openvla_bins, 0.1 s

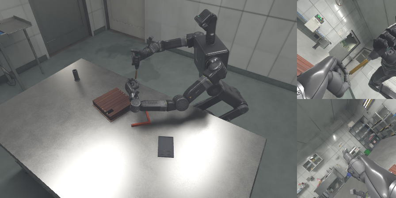R -59 -232 1244, 14 68 -72, -98 -3 -21, 0, tips 65 95 80, 22 44 70, 5 43 70, -11 40 70, -29 46 72. L -93 -137 1425, 42 -64 64, 89 44 -14, 0, tips 18 -39 106, 19 -52 108, 6 -44 64, -11 -42 57, -22 -42 52. Base. Camera 1059, 1 -73 -68

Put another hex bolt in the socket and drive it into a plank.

128 128 128 128 128 128 0 128 128 128 128 128 128 128 128 128 128 128 128 128 128 128 128 127 127 128 128 128 1 128 128 128 128 128 128 128 128 128 128 128 128 128 128 128 128 128 128
